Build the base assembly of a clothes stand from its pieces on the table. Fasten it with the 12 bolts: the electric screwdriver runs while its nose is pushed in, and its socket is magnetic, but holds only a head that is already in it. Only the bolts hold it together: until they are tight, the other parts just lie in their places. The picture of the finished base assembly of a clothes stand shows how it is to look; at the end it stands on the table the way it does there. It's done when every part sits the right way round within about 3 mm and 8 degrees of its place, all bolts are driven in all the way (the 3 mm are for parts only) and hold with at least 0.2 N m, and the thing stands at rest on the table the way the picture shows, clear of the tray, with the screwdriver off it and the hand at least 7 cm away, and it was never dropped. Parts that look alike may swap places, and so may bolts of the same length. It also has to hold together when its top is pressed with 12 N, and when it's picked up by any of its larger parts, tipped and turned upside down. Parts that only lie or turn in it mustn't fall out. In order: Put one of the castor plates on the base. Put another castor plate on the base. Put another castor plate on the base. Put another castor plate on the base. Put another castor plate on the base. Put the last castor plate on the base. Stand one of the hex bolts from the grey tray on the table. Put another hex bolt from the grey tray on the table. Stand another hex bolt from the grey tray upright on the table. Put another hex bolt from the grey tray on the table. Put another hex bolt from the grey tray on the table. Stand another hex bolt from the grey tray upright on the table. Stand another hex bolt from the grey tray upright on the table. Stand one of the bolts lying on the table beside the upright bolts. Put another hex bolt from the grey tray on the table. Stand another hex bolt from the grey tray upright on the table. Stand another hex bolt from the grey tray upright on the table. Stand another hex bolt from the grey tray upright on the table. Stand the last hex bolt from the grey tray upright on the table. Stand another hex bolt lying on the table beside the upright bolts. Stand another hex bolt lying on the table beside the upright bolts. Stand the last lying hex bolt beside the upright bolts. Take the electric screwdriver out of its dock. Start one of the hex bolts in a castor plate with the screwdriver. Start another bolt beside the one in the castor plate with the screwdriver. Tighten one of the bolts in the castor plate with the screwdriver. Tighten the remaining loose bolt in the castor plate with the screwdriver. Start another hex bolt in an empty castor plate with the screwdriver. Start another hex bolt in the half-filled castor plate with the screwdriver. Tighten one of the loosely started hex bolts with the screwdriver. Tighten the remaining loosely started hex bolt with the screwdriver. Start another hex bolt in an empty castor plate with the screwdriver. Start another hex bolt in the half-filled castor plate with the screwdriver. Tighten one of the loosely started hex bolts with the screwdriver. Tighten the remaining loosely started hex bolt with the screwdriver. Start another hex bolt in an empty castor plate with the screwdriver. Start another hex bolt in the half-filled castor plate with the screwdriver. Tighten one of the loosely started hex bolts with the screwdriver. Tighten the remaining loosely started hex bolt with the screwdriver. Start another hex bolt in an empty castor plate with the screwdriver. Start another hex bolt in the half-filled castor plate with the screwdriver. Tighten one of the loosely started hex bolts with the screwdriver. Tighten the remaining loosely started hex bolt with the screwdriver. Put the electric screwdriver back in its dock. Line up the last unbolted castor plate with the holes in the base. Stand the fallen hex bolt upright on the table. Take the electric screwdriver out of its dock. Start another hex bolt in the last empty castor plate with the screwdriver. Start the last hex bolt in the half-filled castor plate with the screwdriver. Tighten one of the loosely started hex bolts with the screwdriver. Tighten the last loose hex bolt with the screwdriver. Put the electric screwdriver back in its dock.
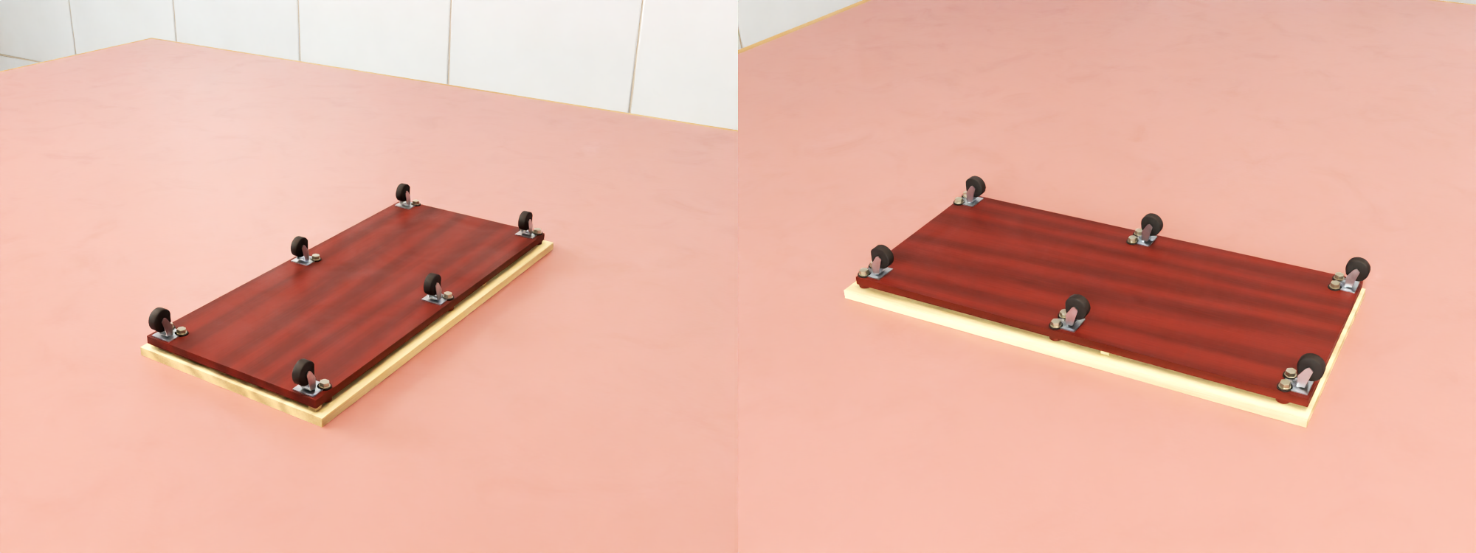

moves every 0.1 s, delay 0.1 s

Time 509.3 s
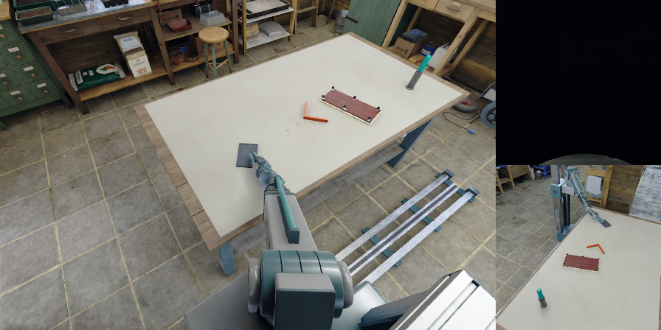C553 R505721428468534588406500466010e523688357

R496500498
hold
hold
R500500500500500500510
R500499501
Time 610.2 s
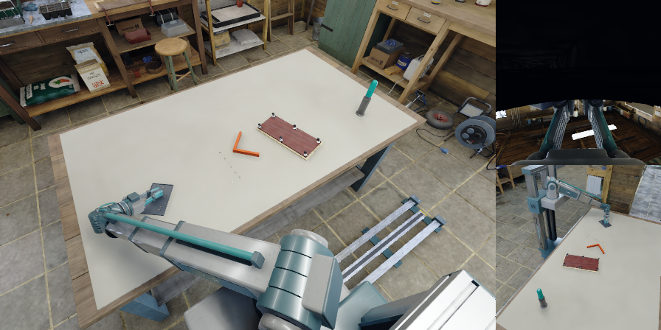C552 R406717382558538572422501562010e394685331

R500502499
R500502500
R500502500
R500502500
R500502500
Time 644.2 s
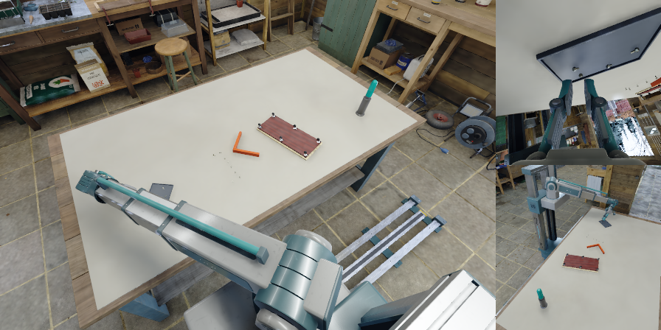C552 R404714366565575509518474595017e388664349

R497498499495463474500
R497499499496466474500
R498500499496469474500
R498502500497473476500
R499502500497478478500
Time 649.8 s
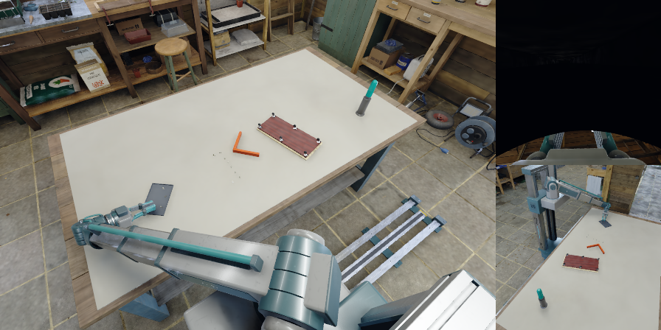C552 R403717365571534561435500576010e383688323

R500503500
R499502501
hold
hold
R500501500
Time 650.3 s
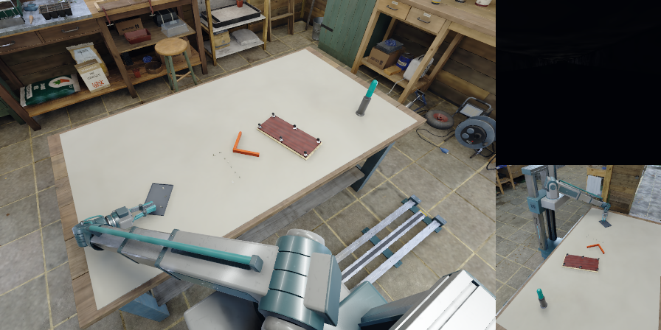C552 R402718365571534562434500575010e384689322

hold
R500502500
R500502500
R500502500
R500502500
hold
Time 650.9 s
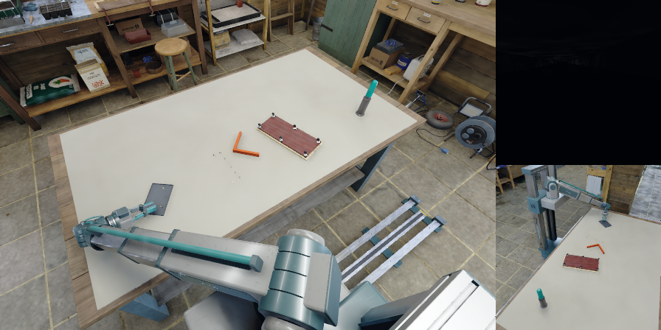C552 R402719365571534562434500575010e384690322

hold
hold
R500500500
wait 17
R501500501
hold
hold
hold
hold
hold
hold
hold
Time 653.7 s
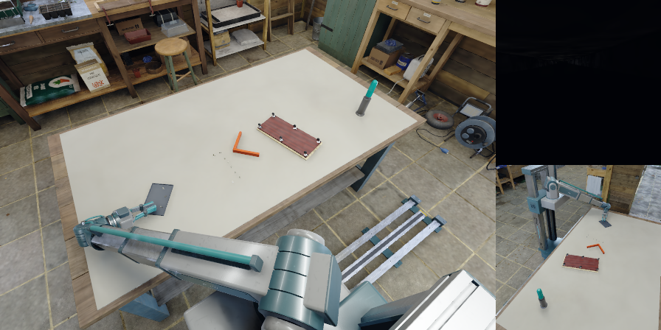C552 R403719366571534562434500575010e384690323

hold
hold
hold
R500500500500500500490
hold
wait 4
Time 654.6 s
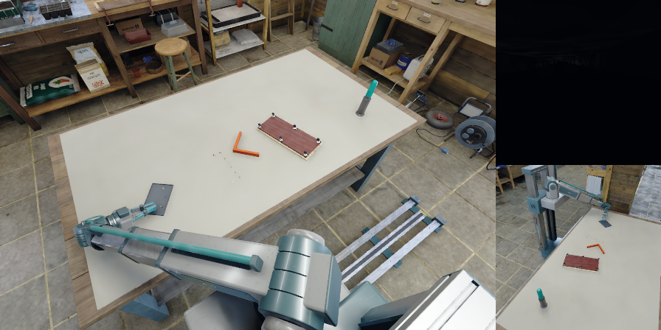C552 R403719366571534562434500575006e384690323

hold
R500498500
R500496500
R500493500
R500490500
R500488500
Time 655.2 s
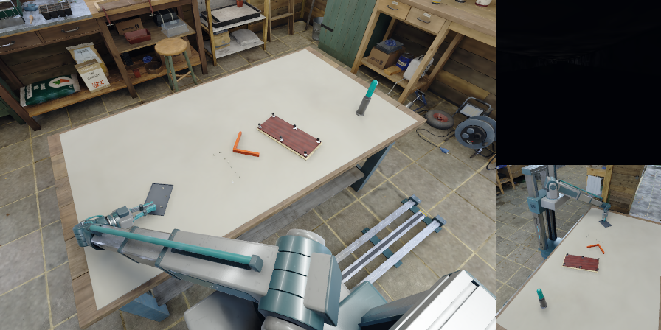C552 R403718366571534562434500575005e384689323

R500488499
R500491499
hold
hold
hold
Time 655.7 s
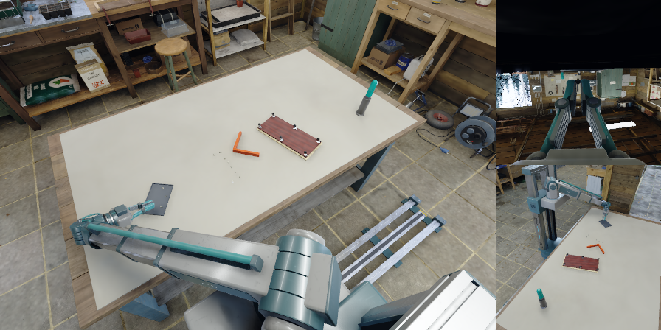C552 R403714365571534562434500575005e384685322

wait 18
R501499501
R506493503498500501500
R513485507496499503500
R524478514492497507500
R535476520488496510500
R545479526484495513500
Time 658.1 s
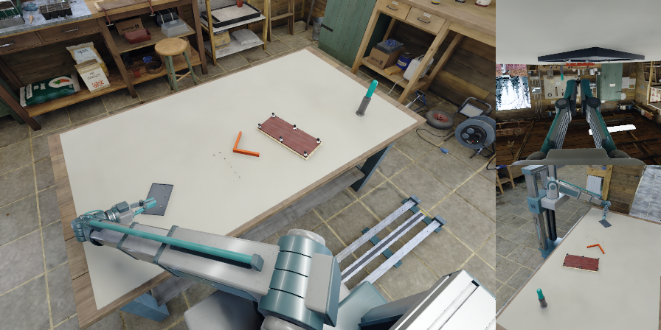C552 R406711367569538561433501575005e388680324

R553484530482494514500
R556489532480493516500
R558493533479493518500
R559497533478493519500
R559499533477493519500
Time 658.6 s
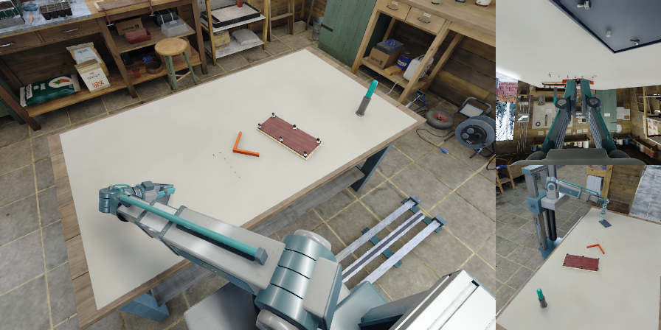C552 R426705379555565553427506568005e415661337

R560500533477492519500
R560500533477492519500
R560500532477492520500
R561501532477493519500
R560502532478493519500
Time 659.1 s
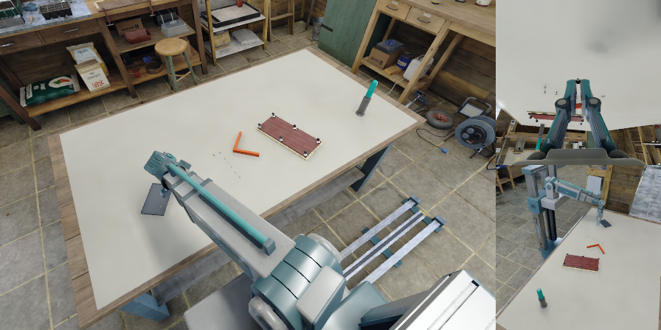C552 R449705392530590531419507559005e449648356

R559505532479493518500
R556509530481494516500
R552513527482494514500
R544518522485495511500
R535523518488496509500
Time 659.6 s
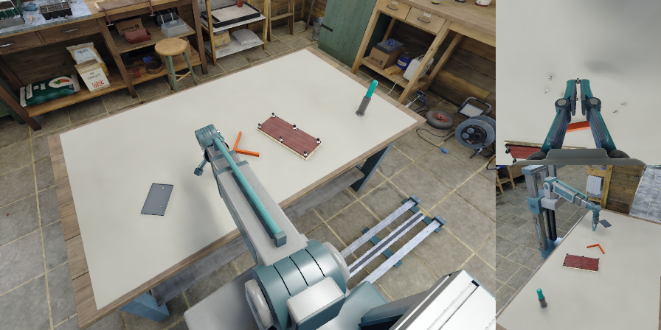C552 R472708404505600505414502550005e479646378

R523526512492497506500
R512525508495498504500
R505518504
hold
R500504501
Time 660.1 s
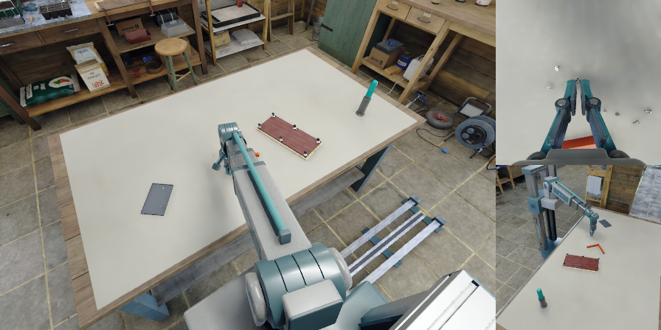C552 R481717409496600493411500546005e490654389

hold
hold
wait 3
R500501500
R500502500
R500503500
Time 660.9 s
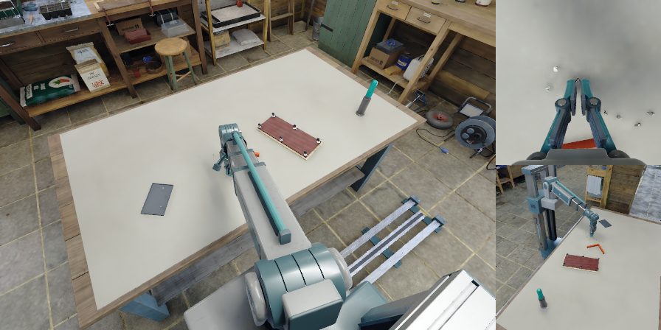C552 R481718409496600493411500546005e490655390

R500503500
hold
R501502500
R500502500
hold
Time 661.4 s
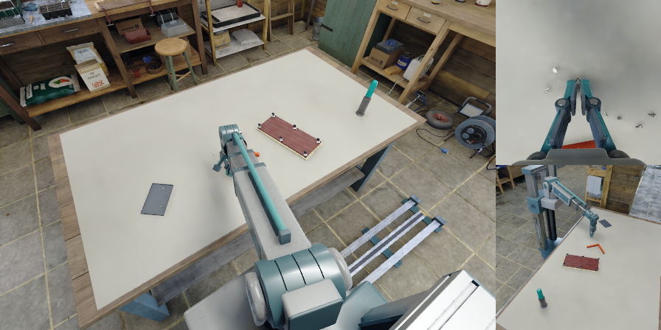C552 R481719409496600493411500546005e490655390

R500502500
hold
R500500500
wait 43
R500499500500500500514
R500499500500500500509
hold
hold
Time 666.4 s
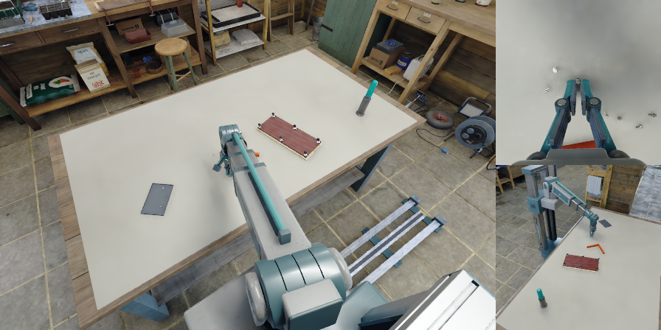C552 R481719409496600493411500546011e490655390

hold
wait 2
R500499500
R500496500
R500492499
R501488500500501500500
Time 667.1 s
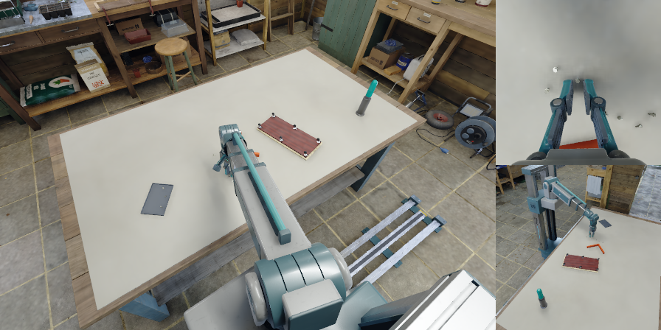C552 R481718409496600493411500546015e490655390

R502481502501503498500
R506475505502505495500
R512469509504509489500
R521467514506514484500
R532468522508519479500
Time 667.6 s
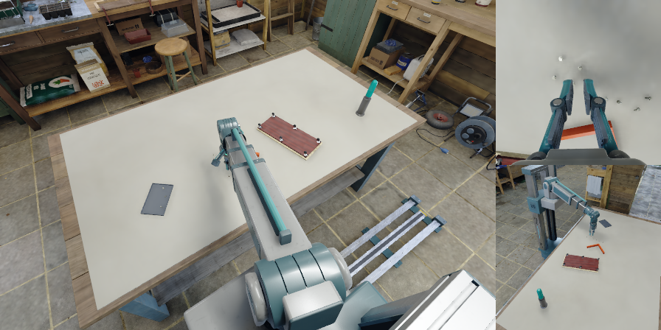C552 R483709411502600495415504552015e490649389

R541473528510523475505
R548480533511526471500
R551486535512528469500
R552491537513530467500
R551494537513530467497
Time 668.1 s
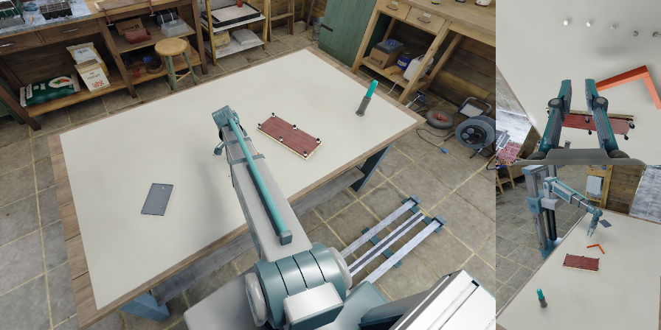C552 R500700422536593502441521578020e487643395

R550495536513530466500
R550497535513530466500
R550498534513529466507
R550500534513529467500
R548502532512527469500
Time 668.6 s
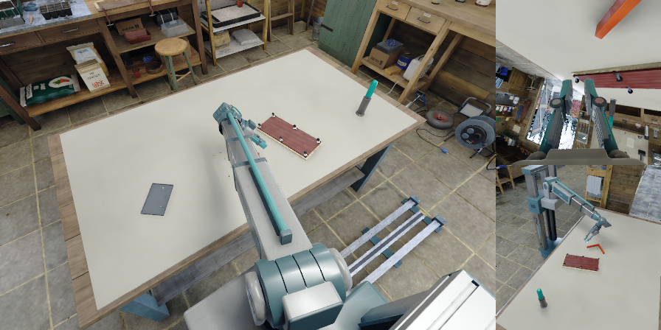C552 R520698436573568494487522597017e485653413

R545505530511525472500
R541509528509522475500
R536513526508518479500
R531517522506515483500
R524517517505511487500
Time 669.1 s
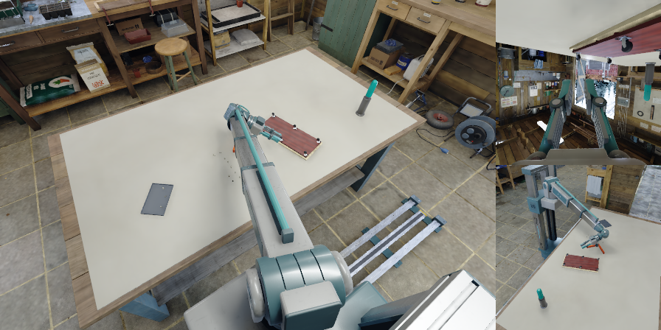C552 R536701447588541476524506597017e490669435

R515512510503507491500
R507506505
hold
R501501500
hold
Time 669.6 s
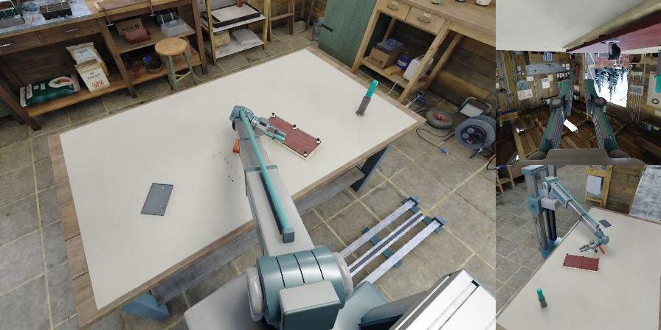C552 R541705450590533470532500595017e494678444

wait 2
B500503500
B500509500
B500516500
B500524500
B500532500
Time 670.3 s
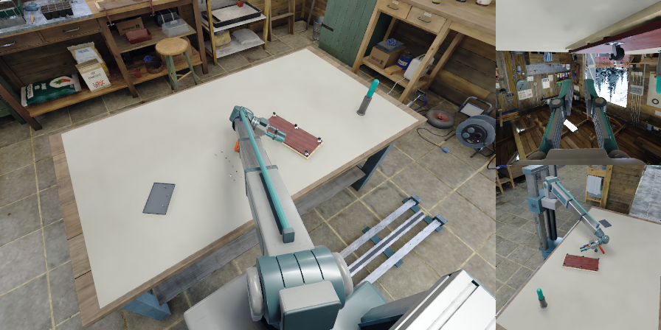C552 R537703446589533470532500595017e490676440

B500539500
B500545500
B500551500
B501556500
B501561501
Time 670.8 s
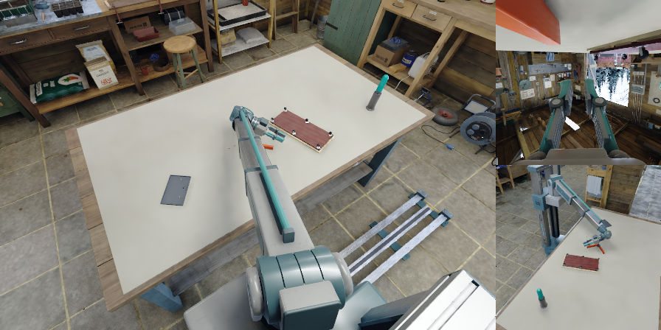C552 R538705450590533471530500595017e491679442

B500565501
B500569500
B501572500
B500575500
B500576501
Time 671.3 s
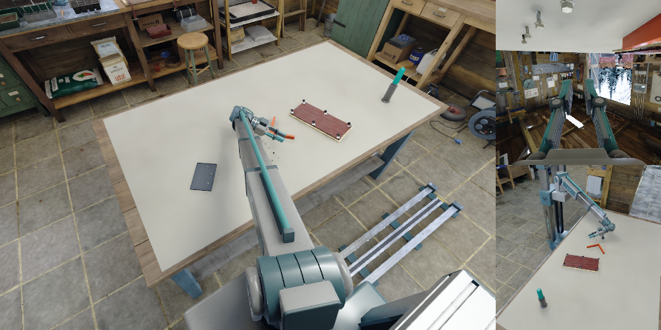C553 R541709444589533470532500595017e494682437

B501576500
B501575500
B500574500
B500573501
B501570501
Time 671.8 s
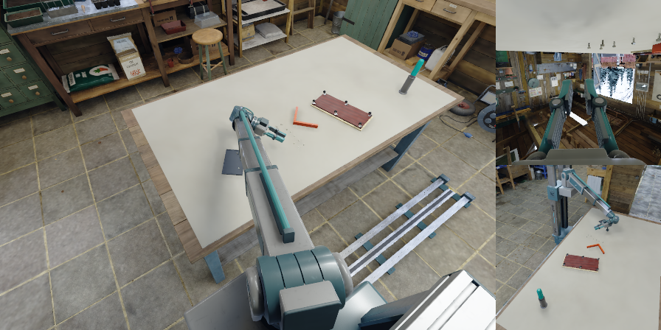C553 R536708446590533471531500595017e490681439

B501567500
B500562500
B500558500
B501553500
B501547500
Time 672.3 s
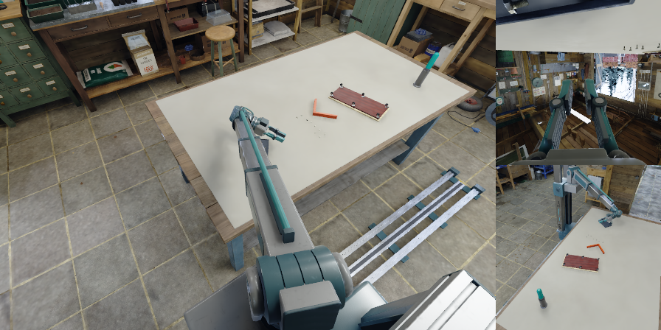C554 R539707444590533471531500595017e493681437

B500540500
B500533500
B500526500
B500519500
B500512500
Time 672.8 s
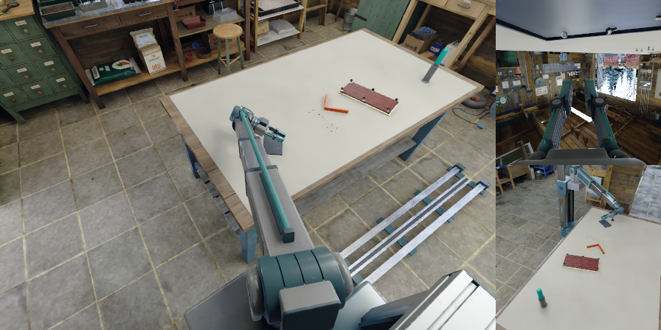C553 R539704446589533469532500595017e493678439

hold
hold
hold
hold
hold
